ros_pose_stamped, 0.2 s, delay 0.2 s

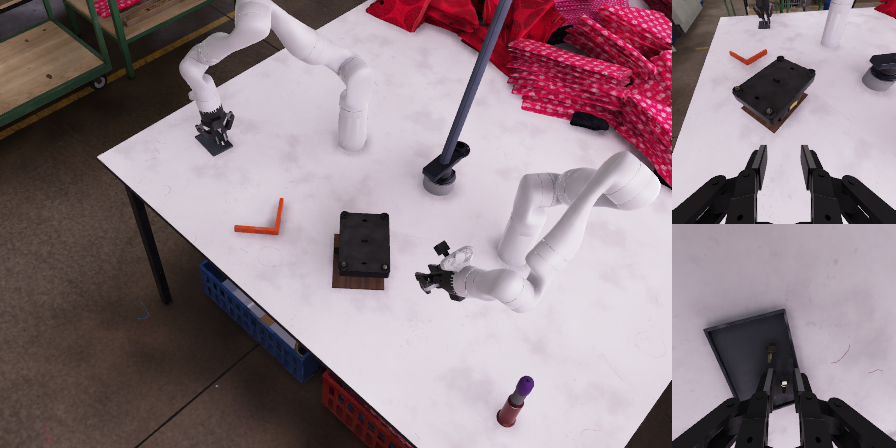R 376 -631 30, -13 5 -99, -93 34 14, 20. L 420 264 201, -13 -73 -67, -98 18 0, 37. Camera 1298 722 1573, -47 -42 -78, -69 72 3
right_pose: {position: {x: 0.3764, y: -0.6310, z: 0.0304}, orientation: {x: 0.572, y: -0.818, z: -0.056, w: 0.040}}
right_gripper: {position: 0.0197}
left_pose: {position: {x: 0.4200, y: 0.2638, z: 0.2007}, orientation: {x: 0.586, y: -0.701, z: 0.261, w: 0.310}}
left_gripper: {position: 0.0373}

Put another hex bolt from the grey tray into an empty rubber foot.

right_pose: {position: {x: 0.3766, y: -0.6314, z: 0.0325}, orientation: {x: 0.572, y: -0.818, z: -0.056, w: 0.039}}
right_gripper: {position: 0.0067}
